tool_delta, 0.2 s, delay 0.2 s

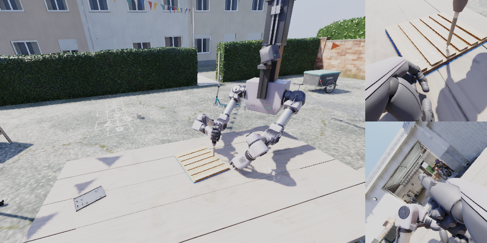R 247 507 936, 96 -2 -28, -28 -5 -96, 0, tips 65 95 80, 21 35 64, 5 32 59, -11 30 58, -28 42 71. L 322 710 869, 14 83 54, 95 -27 16, 3, tips 16 -34 109, 22 -60 110, 5 -44 74, -11 -40 66, -27 -38 59. Base. Camera 734, -2 41 91, 100 5 0

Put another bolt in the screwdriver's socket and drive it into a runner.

R495500500500499500500t499500500i500502497m500504497r500502498l500500499 L500500500500500500499t500500500i500500500m500500500r500500500l500500500 B500500500
